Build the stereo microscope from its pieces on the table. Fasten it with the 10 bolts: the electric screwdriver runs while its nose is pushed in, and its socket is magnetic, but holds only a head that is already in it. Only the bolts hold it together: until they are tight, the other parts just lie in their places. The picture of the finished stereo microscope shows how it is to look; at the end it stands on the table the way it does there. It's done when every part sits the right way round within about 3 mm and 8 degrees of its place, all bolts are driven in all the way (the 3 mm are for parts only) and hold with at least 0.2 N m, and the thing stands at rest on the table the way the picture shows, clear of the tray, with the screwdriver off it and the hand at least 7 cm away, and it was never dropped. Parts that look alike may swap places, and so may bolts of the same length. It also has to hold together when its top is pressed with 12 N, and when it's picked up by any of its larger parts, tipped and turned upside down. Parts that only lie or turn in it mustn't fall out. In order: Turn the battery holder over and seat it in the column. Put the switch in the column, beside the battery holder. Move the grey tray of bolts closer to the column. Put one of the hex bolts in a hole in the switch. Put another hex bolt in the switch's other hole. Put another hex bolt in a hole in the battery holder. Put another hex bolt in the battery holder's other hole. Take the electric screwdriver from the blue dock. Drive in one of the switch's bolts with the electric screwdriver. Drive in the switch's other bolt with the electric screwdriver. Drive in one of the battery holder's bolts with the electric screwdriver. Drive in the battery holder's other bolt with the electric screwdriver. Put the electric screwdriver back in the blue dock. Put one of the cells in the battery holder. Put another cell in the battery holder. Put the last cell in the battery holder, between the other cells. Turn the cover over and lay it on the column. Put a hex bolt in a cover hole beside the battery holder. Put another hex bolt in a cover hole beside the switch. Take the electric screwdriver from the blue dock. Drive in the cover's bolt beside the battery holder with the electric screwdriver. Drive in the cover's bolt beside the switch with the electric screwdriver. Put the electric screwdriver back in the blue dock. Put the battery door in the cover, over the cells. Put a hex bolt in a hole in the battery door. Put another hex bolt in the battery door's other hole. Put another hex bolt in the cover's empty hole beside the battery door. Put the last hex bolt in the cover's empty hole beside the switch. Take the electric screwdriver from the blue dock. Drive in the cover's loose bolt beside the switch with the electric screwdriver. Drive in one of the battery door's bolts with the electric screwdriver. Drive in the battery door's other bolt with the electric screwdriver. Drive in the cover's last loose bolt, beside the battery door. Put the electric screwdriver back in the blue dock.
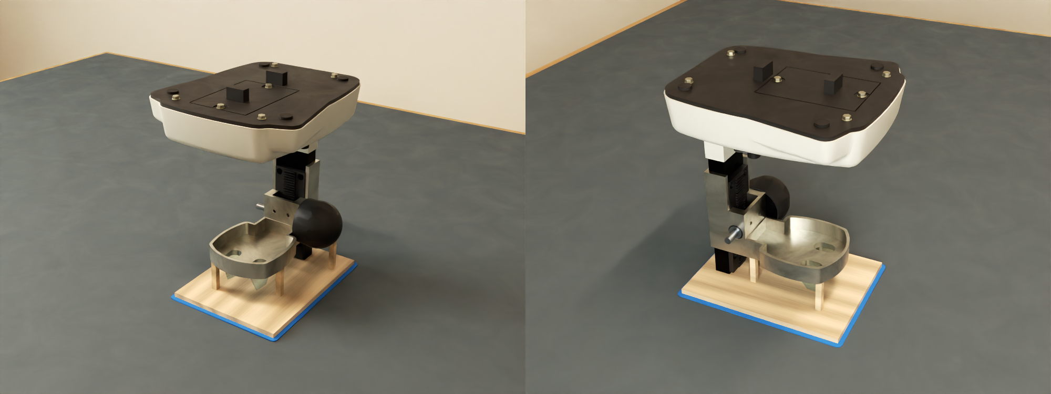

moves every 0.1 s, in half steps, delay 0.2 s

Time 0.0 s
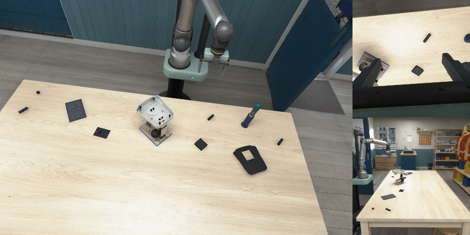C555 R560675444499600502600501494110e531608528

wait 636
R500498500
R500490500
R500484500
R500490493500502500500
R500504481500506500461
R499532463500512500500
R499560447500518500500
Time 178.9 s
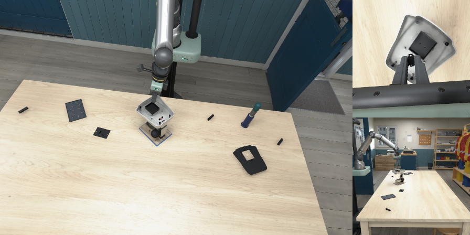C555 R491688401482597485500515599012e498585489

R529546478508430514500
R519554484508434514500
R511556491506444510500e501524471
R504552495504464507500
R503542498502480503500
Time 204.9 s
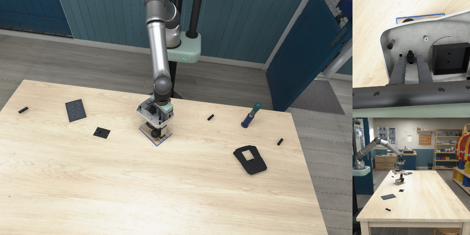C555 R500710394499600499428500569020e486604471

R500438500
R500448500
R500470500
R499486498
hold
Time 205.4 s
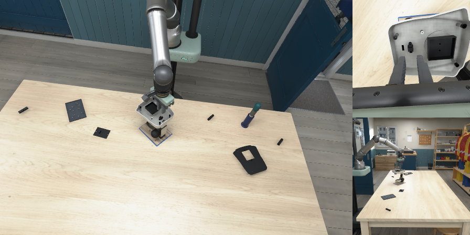C555 R500697394499600499428500569020e487599475

hold
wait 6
B500499500
B500493500
R500500500 B500483500
B499472500
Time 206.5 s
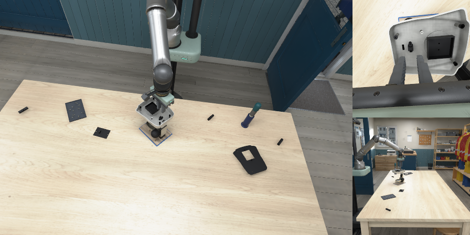C555 R499696394499600499428500569020e487599475

B499462500
B500454500
B500447500
B499441500
B499437501
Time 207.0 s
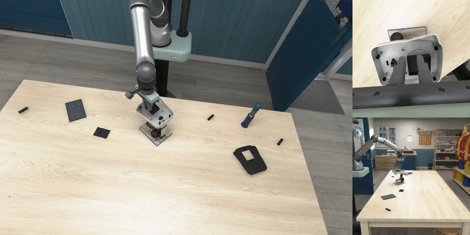C555 R480696396499600499428500569020e470599476

B500435501
B499435500
B499436500
B500438500
B499442500
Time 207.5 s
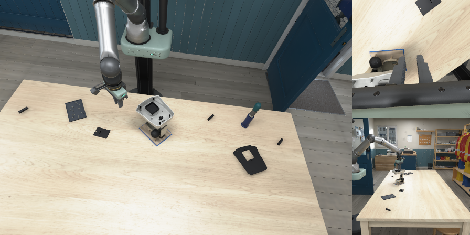C555 R445696399499600499428500569020e436599479

B499448500
B500456500
B500465500
B500475500
B500485500
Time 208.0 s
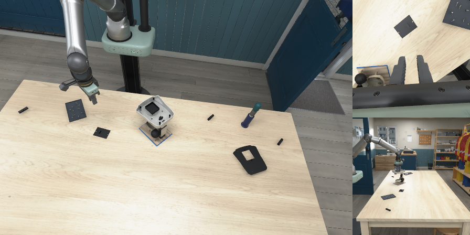C555 R414696401500600499428500569020e401599482

B499494500
hold
hold
hold
hold
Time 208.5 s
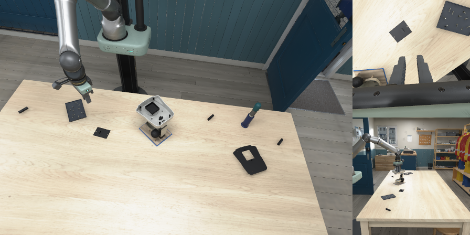C555 R411696402499600499428500569020e398599482

hold
hold
hold
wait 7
R498502501500504500500
R491510505500512500500
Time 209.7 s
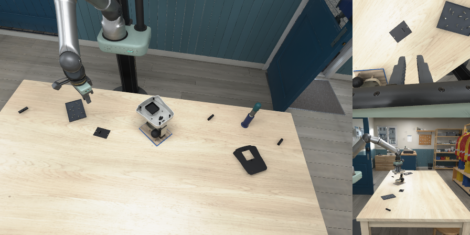C555 R410696401499600499428500569020e398599482

R479526515500528500500
R465542523500544500540
R456556531500560500540
R449562535501568502540
R447564536501572502540
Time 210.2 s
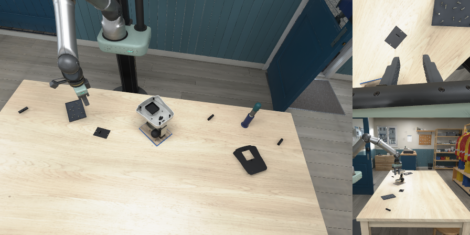C555 R405703405499600499449500586056e397598483

R449564535500572500529
R450566537500572500500
R448566538501572502500
R447564536501572502500
R447564536498572501500
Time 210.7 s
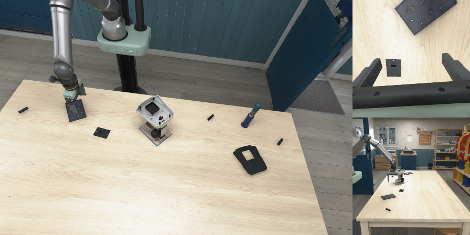C555 R390721416498600501515500599110e395600481

R447564536498572501500
R449562535500570500500
R452560533500564500500
R459550529501554502500
R472532519501536502500
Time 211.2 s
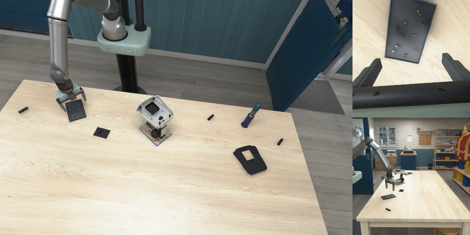C555 R375739426499600501575500566110e392607477

R485518509500520500500
hold
hold
hold
hold
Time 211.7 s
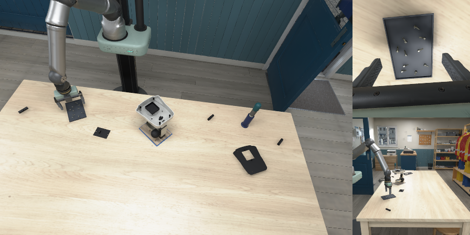C555 R370746430499600502589500546110e389611475

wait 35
R501502502
R501506502
R500516500
R500528500500502500500
R498536501
R498536501
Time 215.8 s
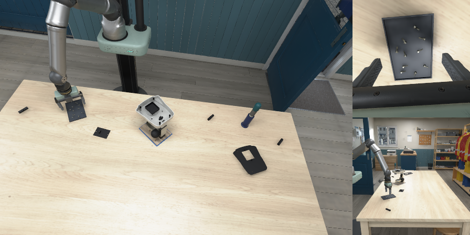C555 R370747430499600502589500546110e389612474

R498528501
R500520500
R500512500
R500508500
hold
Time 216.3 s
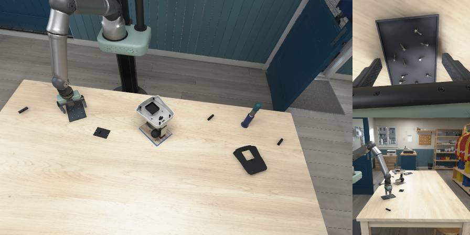C555 R370756430499600502589500546110e388619471

hold
R500500500500500500478
hold
hold
hold
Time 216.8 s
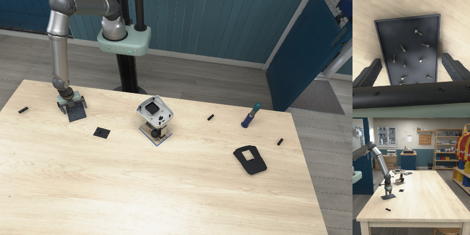C555 R370757430499600502589500546104e388619470

hold
hold
R500500500500500500490
hold
hold
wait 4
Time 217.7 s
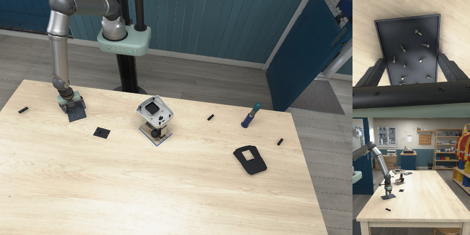C555 R370757430499600502589500546096e388619470

hold
hold
R500500500
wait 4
R500498500
R500496500
R500492500
R500484500
